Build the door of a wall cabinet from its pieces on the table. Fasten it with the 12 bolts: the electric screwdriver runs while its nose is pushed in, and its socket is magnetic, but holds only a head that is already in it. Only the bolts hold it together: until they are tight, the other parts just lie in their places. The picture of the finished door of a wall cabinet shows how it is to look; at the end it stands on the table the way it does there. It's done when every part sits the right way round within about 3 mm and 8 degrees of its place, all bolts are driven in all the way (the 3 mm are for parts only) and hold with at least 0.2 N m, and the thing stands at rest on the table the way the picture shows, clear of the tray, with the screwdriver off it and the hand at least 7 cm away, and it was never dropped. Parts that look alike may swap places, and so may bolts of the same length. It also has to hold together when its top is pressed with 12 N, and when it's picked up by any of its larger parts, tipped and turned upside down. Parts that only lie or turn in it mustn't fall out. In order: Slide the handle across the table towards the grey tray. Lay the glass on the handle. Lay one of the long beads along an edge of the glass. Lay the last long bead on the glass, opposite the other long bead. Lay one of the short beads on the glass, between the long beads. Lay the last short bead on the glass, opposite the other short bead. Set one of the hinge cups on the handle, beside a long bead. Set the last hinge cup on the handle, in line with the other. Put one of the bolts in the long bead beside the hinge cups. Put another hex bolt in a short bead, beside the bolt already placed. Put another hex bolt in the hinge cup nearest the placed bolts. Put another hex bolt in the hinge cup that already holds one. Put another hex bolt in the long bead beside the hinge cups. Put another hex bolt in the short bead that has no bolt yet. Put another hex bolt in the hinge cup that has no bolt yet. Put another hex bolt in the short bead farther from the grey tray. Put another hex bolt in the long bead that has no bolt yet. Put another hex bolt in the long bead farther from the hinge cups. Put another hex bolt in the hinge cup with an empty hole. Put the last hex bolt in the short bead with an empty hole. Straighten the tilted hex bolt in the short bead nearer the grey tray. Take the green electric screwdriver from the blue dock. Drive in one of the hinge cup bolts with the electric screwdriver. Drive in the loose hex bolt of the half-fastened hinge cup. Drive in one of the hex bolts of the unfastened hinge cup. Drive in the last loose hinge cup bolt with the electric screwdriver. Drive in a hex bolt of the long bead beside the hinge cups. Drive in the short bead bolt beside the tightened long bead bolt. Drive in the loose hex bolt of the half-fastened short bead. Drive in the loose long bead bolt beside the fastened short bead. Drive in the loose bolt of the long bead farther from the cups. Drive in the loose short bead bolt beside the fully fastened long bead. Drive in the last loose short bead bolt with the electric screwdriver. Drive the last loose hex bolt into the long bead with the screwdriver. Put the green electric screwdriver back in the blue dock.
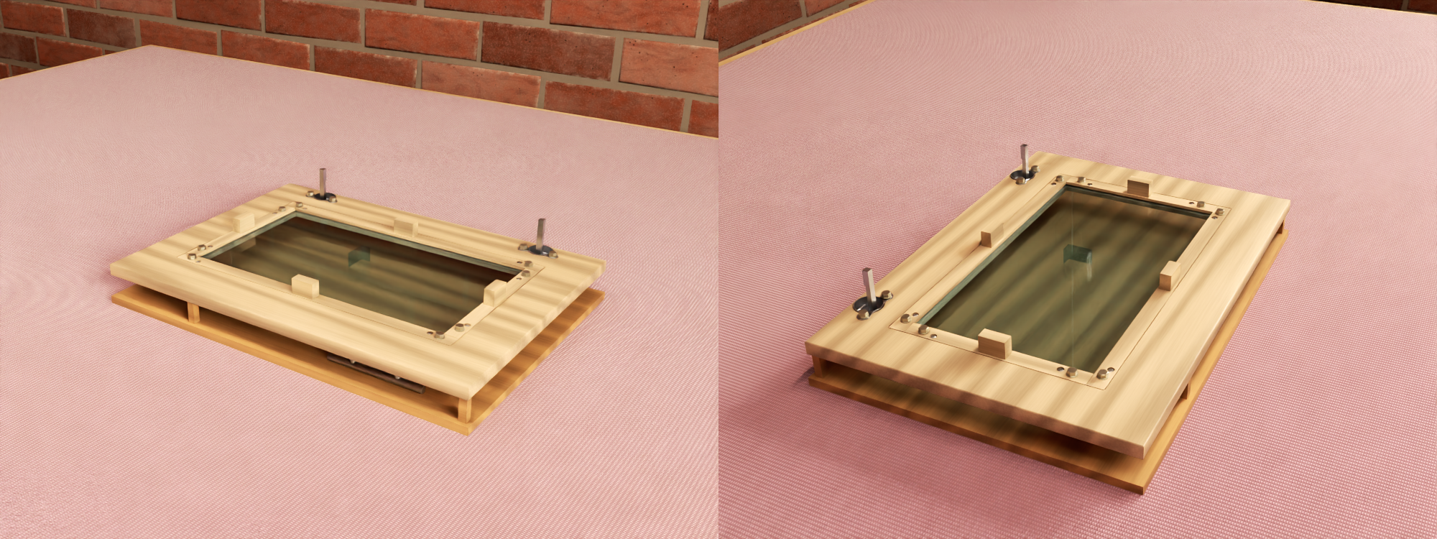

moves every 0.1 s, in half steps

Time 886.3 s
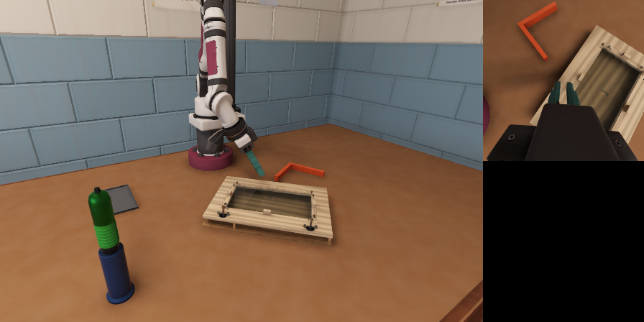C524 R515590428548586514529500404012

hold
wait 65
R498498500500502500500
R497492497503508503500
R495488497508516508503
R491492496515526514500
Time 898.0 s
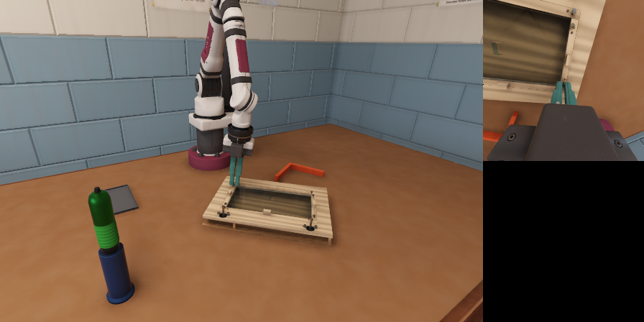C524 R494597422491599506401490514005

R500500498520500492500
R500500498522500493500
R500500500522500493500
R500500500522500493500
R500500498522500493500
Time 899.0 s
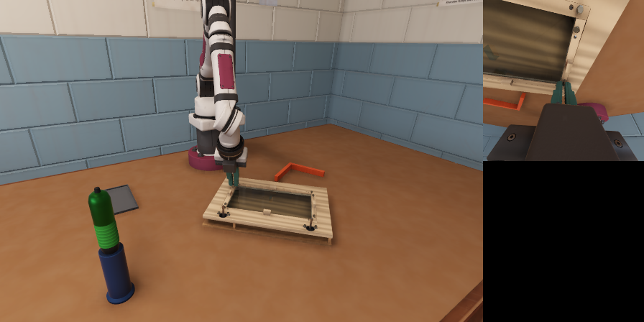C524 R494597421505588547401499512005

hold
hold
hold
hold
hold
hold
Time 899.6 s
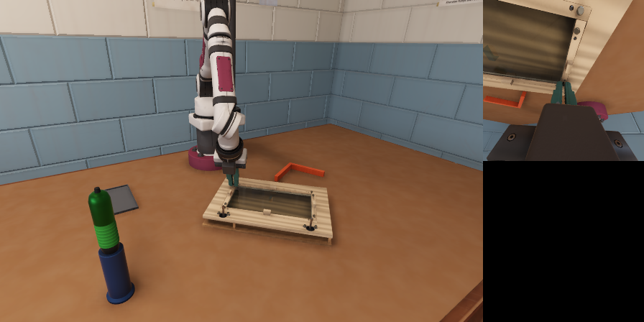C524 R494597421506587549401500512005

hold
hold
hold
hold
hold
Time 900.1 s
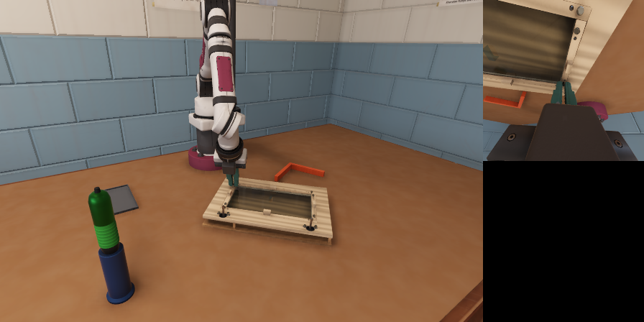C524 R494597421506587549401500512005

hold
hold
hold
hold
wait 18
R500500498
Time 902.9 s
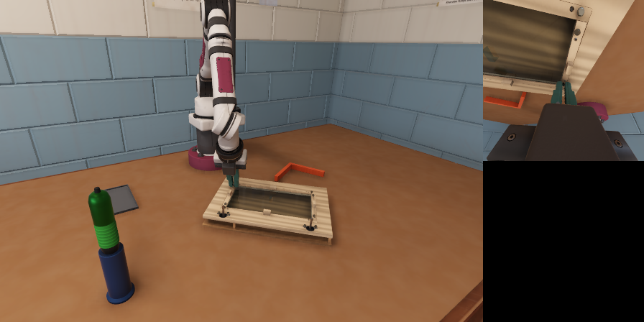C524 R494597421506587549401500512005

hold
R500500500
hold
hold
R500502500
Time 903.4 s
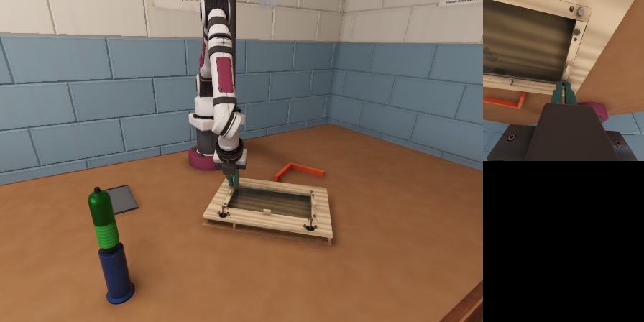C524 R494597421506587549401500512005

hold
hold
hold
hold
hold
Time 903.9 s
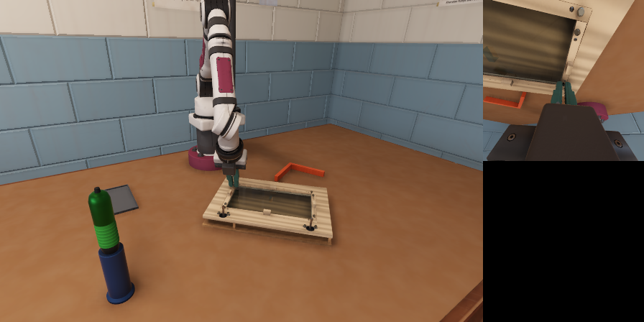C524 R494597421506587549401500512005

hold
hold
R500500500500500500514
R500500500500500500507
hold
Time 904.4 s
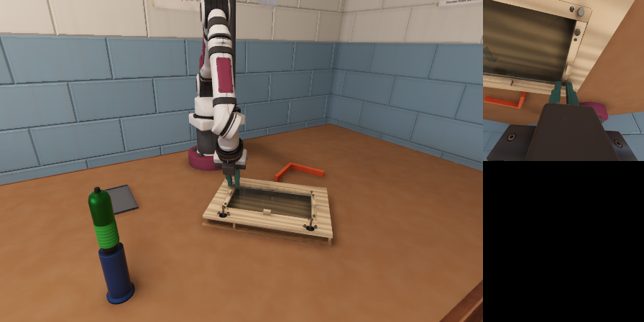C524 R494597421506587549401500512017

hold
hold
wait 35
R500496500
R500480498498500500500
R500466490494498499500
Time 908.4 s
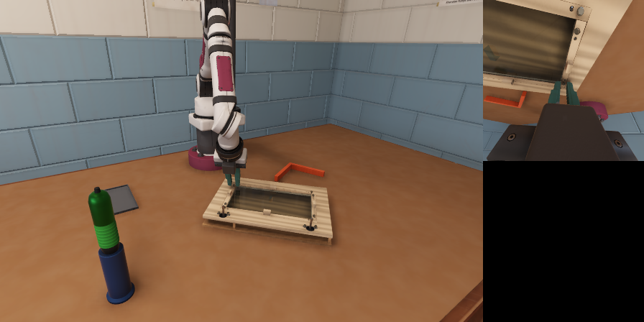C524 R494595421506587548401500512012

R500462463480490496500
R500466434464484494500
R503476413457480493500
R504484398453478492500
R503490394452478494500
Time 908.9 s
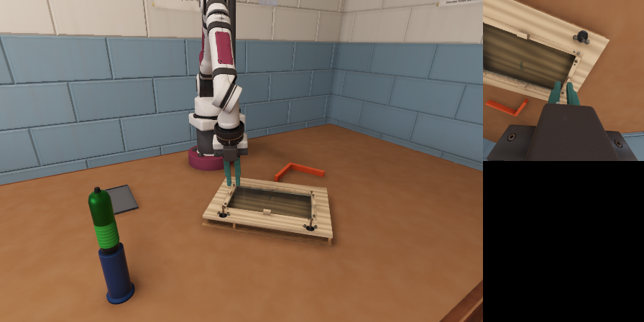C524 R494588403506598521400507497012

R500494396452478496500
R500498396453480498500
R500500398457480501500
R500504406461482500500
R503508423469486499500
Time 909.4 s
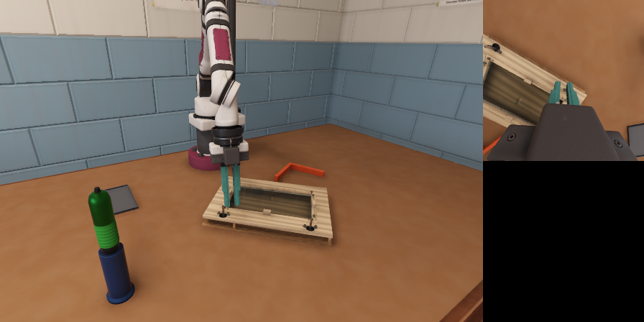C524 R494587377507598484403503476012

R502516451479492502500
R501520476489496502500
R500514492
R500506498498500500500
hold
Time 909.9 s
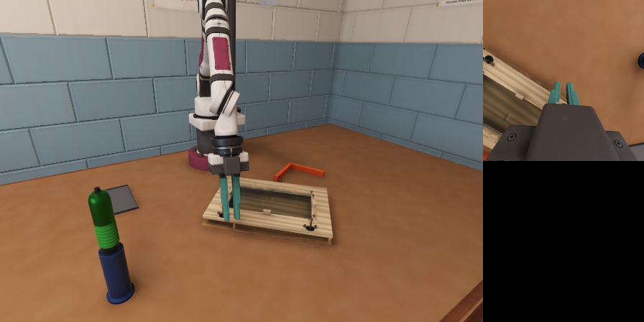C524 R494590370507597475404500472012

hold
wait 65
R500498502
R498492510503496503500
R496484520510490508500
R492482537519482516500
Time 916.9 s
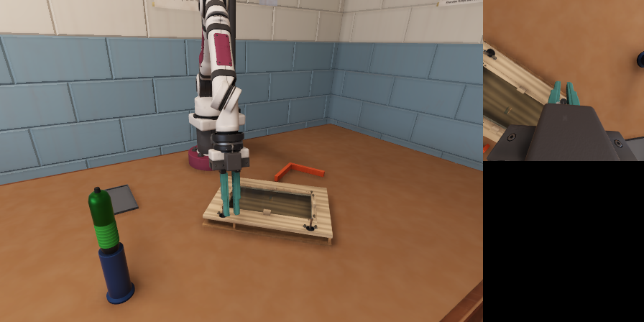C524 R494589372506597478405498469012

R489486551528474522500
R485492560535470528500
R483496566537468535500
R483500566539468537500
R484502564539470539500
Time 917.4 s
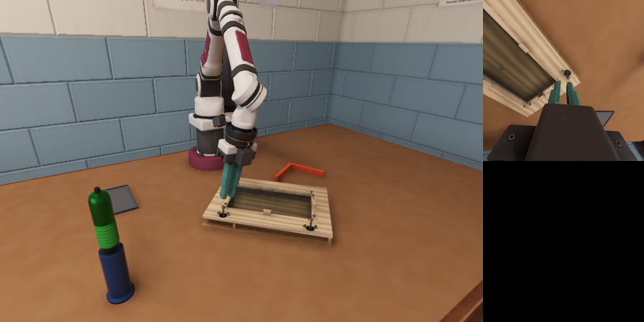C524 R490586389478597509421488440012

R486514556535476536500
R488530546528480533500
R494540529518488520500
R497540512
R499532504
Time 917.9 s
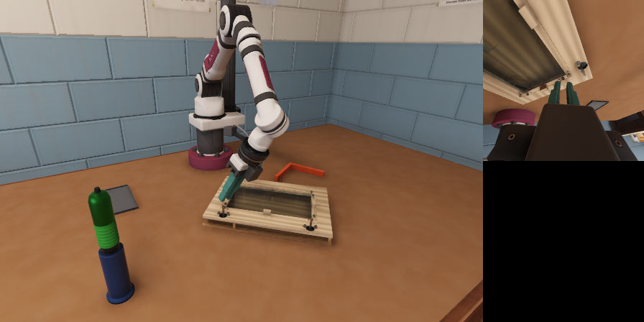C524 R489595397459589521431485429012

R500522500500500500500
hold
hold
hold
R500500500
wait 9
R500502498
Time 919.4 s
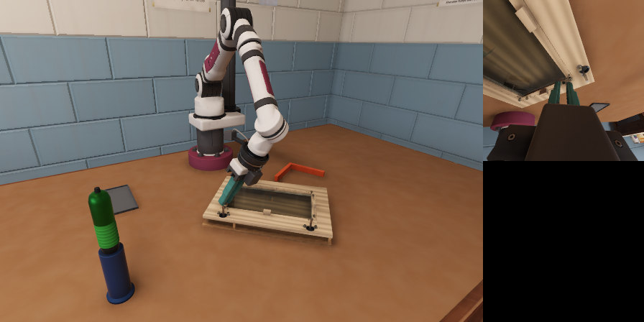C524 R489597397459589521431485429012

R500502498500500500488
R500500500
hold
hold
hold
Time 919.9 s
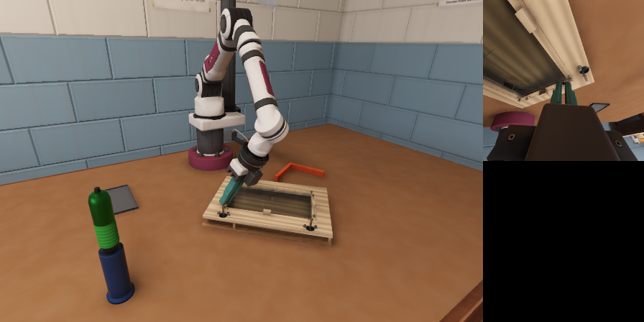C524 R489597397459589521431485429006

hold
hold
hold
hold
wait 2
R500500500498500498500
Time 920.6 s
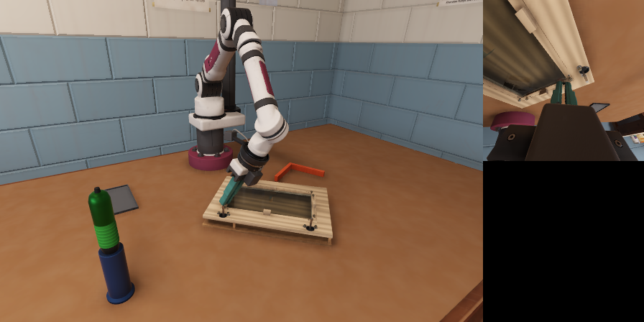C524 R489597397459589521431485429006

R500500500492500490500
R500500500487500483500
R498500500486500481500
R498498500486500481500
R498498500484500478500
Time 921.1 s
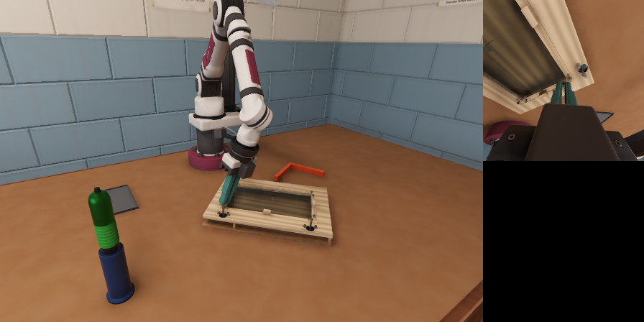C524 R489597397472595511430487430005

R498500502484500478500
R500500502486500479500
R500500502486500481500
R500500502486500479500
R500500502486500479500
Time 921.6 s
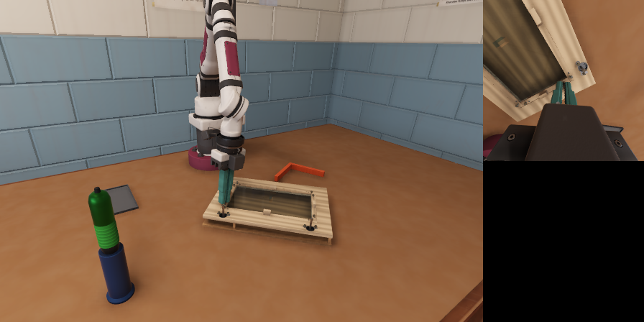C524 R488597398493600496427492432005

R498500500484500478500
R498500502486500481500
hold
R500500500497500497500
hold
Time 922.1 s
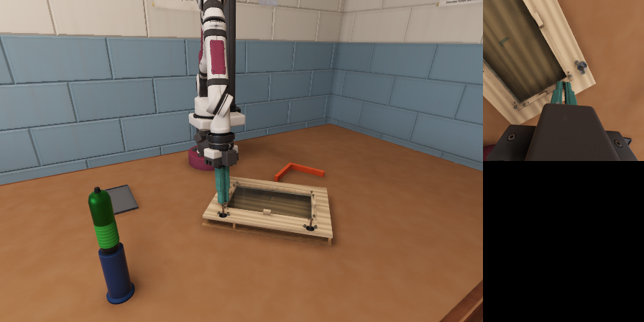C524 R488597398504599488427494432005

hold
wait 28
R498500500500498500500
R498502498500494500500
hold
R500504500
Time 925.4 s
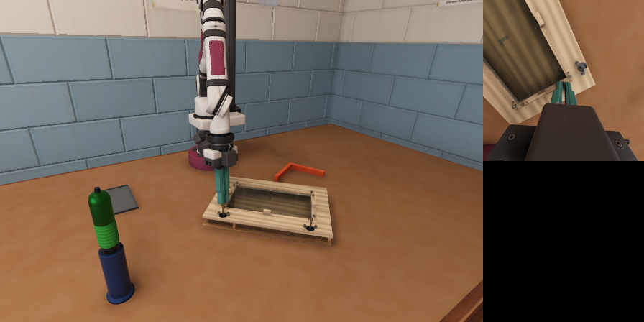C524 R488597398504599488428494430005

R502504500
hold
hold
R500504500500500500500
hold
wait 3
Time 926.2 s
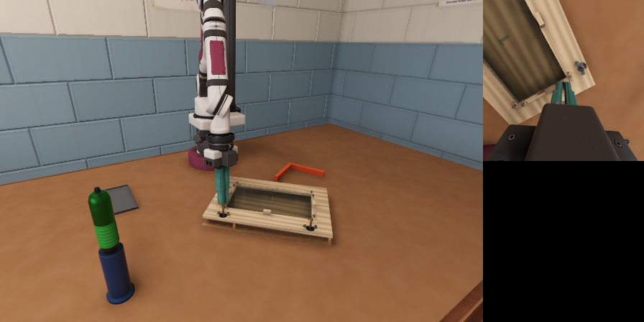C524 R488597398504599487428494430005

hold
hold
hold
hold
hold
hold
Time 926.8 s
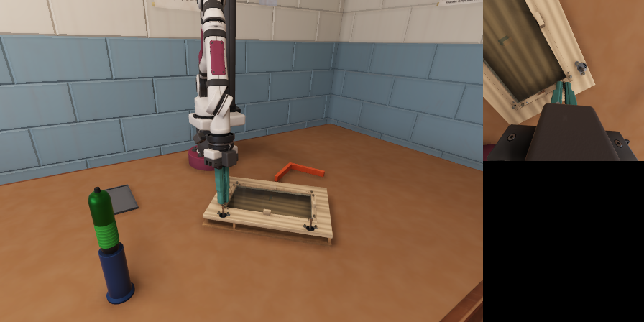C524 R488597398504599487428494430005

R500502500
R500498502
hold
R500502502
R500504500
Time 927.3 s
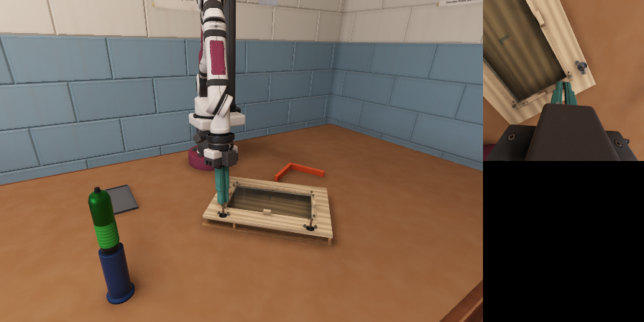C524 R488597398504599488428494430005

R500502498
R500500498
hold
hold
hold
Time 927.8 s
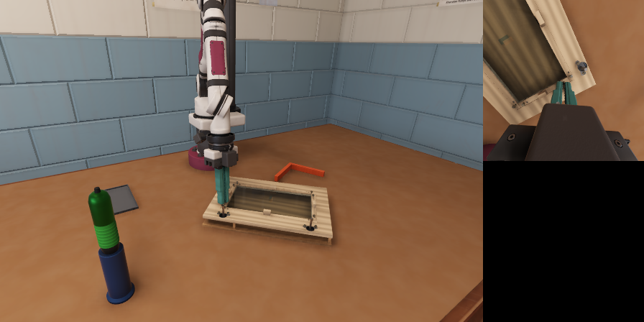C524 R488597398504599488428494430005

hold
hold
hold
hold
hold
